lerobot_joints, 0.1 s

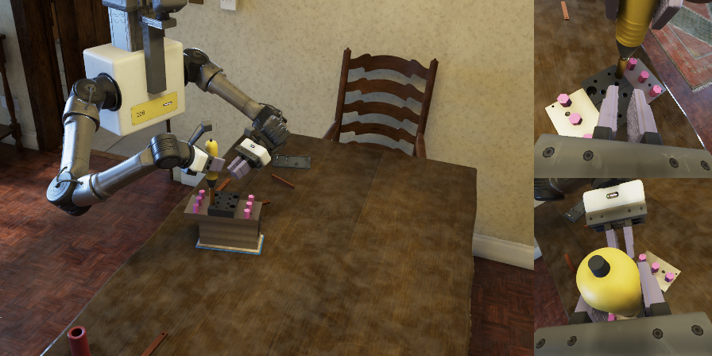R joints 55 43 -34 101 -75 72 -36, 554 -174 292, 15 87 -47, 98 -17 0, 35. L joints 65 11 -54 79 100 -68 134, 565 -96 232, -15 -86 -48, -99 17 0, 15. Torso joints 492. Base. Camera 1512 -1136 1046, -54 67 -51, 77 64 4
{"right_j1.pos": 55.1, "right_j2.pos": 42.9, "right_j3.pos": -33.6, "right_j4.pos": 100.8, "right_j5.pos": -74.7, "right_j6.pos": 72.3, "right_j7.pos": -35.7, "right_grip.pos": 37, "left_j1.pos": 64.6, "left_j2.pos": 11.3, "left_j3.pos": -53.6, "left_j4.pos": 79.1, "left_j5.pos": 100.4, "left_j6.pos": -68.3, "left_j7.pos": 133.7, "left_grip.pos": 16, "t1.pos": 492.3, "forward.pos": 0.0, "left.pos": 0.0, "turn_left.pos": 0.0}

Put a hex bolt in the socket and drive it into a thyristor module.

{"right_j1.pos": 54.6, "right_j2.pos": 43.0, "right_j3.pos": -33.6, "right_j4.pos": 100.9, "right_j5.pos": -74.9, "right_j6.pos": 72.0, "right_j7.pos": -36.1, "right_grip.pos": 21, "left_j1.pos": 64.6, "left_j2.pos": 11.3, "left_j3.pos": -53.6, "left_j4.pos": 79.2, "left_j5.pos": 100.4, "left_j6.pos": -68.3, "left_j7.pos": 133.8, "left_grip.pos": 16, "t1.pos": 492.1, "forward.pos": 0.0, "left.pos": 0.0, "turn_left.pos": 0.0}
